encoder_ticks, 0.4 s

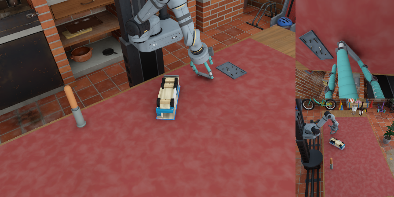R joints 47 -71 38 118 43 40 -55, 419 146 35, -16 42 -89, 33 -83 -45, 93. Torso joints 676. Base. Camera 1435 -639 906, -72 29 -63, 46 88 -13
2582,1236,2480,3395,2537,2500,1424,93,676,0,0,2048

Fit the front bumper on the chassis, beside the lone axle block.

2675,1288,2606,3299,2577,2738,1139,86,676,0,0,2048
